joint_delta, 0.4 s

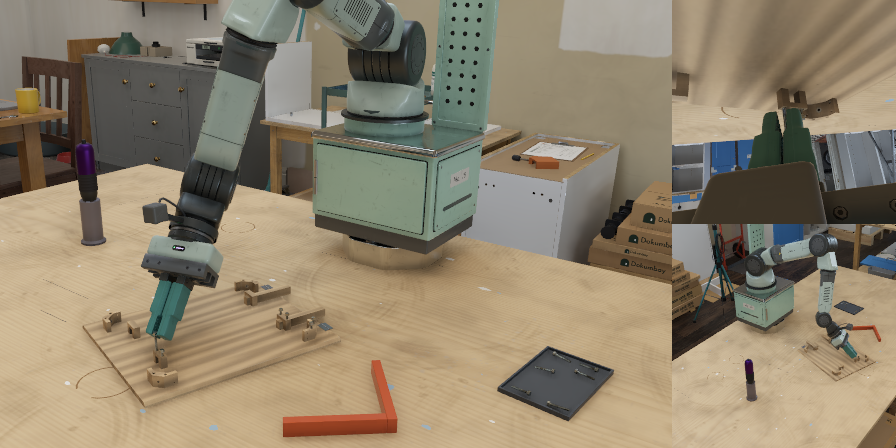R joints -10 62 -20 113 145 44 25, 552 -38 50, 64 19 -74, -30 95 -2, 6. Camera 1094 614 485, -78 -53 -33, -57 82 2

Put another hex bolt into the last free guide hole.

R500506500497503503498494
